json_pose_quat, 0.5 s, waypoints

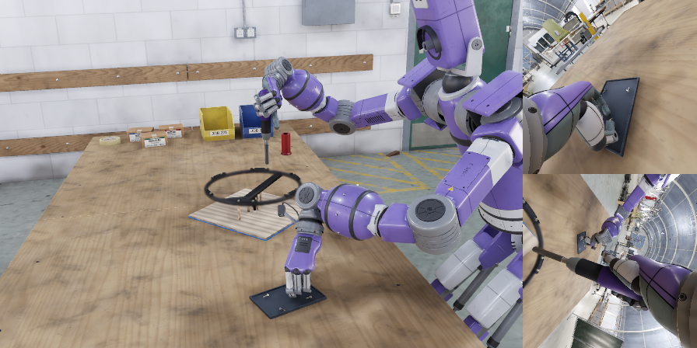R 606 -215 337, 84 37 -40, -43 90 -6, 0, tips 66 95 79, 21 40 86, 5 31 74, -11 24 55. L 567 200 1, 0 0 -100, -47 -88 0, 4, tips 17 -33 107, 18 -61 108, 6 -43 74, -10 -41 66. Base. Camera 775 1213 646, -13 -94 -32, -99 15 -4
{"right": {"position": [0.606, -0.215, 0.337], "rotation": [0.540, -0.202, 0.811, 0.096], "gripper": 0.000, "thumb": [0.066, 0.095, 0.079], "index": [0.021, 0.040, 0.086], "middle": [0.005, 0.031, 0.074], "ring": [-0.011, 0.024, 0.055]}, "left": {"position": [0.567, 0.200, 0.001], "rotation": [0.001, 0.971, -0.240, 0.001], "gripper": 0.004, "thumb": [0.017, -0.033, 0.107], "index": [0.018, -0.061, 0.108], "middle": [0.006, -0.043, 0.074], "ring": [-0.010, -0.041, 0.066]}, "base": [0.000, 0.000, 0.000]}

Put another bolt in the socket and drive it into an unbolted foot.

{"right": {"position": [0.606, -0.215, 0.338], "rotation": [0.539, -0.202, 0.812, 0.096], "thumb": [0.064, 0.096, 0.080], "index": [0.021, 0.039, 0.079], "middle": [0.006, 0.034, 0.066], "ring": [-0.011, 0.029, 0.051]}, "left": {"position": [0.567, 0.200, -0.002], "middle": [0.006, -0.043, 0.075]}}
